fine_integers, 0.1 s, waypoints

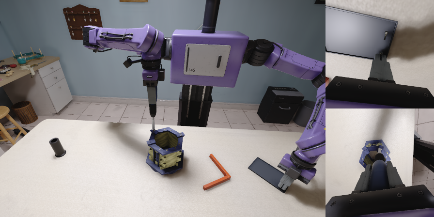R 373 -208 317, -1 2 -100, -100 -7 0, 34. L 475 337 26, 11 -10 -99, 67 74 0, 2. Base. Camera 889 -95 620, -82 -12 -56, -15 99 1
37314,-20764,31694,-22912,21324,288,3402,47532,33669,2643,10872,28012,-762,205,0,0,0

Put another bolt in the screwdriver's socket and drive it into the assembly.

37274,-20753,31899,-22940,21379,88,2462,47538,33687,3701,10735,28075,-875,367,4,1,-1
